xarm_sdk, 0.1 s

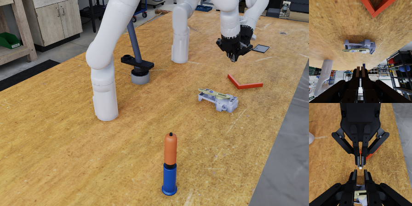R 431 107 209, 0 50 -87, 100 0 0, 16. L 431 158 176, 0 -76 -65, 100 0 0, 3. Camera 752 -1003 692, -46 69 -56, 84 55 -1
right.set_servo_cartesian([431.3, 107.3, 208.8, 179.9, -29.8, 90.0])
right.set_gripper_position(163)
left.set_servo_cartesian([431.4, 158.1, 175.6, 180.0, 49.7, 90.1])
left.set_gripper_position(30)

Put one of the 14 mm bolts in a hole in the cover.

right.set_servo_cartesian([431.6, 108.7, 207.8, 179.9, -29.8, 90.0])
left.set_servo_cartesian([431.5, 158.0, 175.7, 180.0, 49.7, 90.1])
left.set_gripper_position(0)
